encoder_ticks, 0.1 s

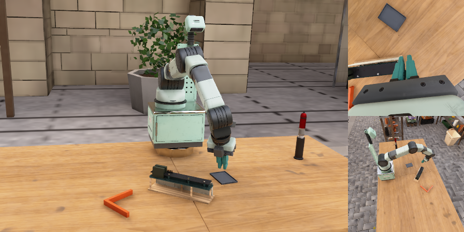R joints 0 63 9 64 7 72 36, 549 67 148, -33 22 -92, 56 83 0, 9. Camera 1821 -398 693, -94 20 -26, 20 98 3
2052,2763,2155,2778,2124,2865,2463,9

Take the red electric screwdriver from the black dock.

2008,2716,2179,2843,2112,2822,2512,34
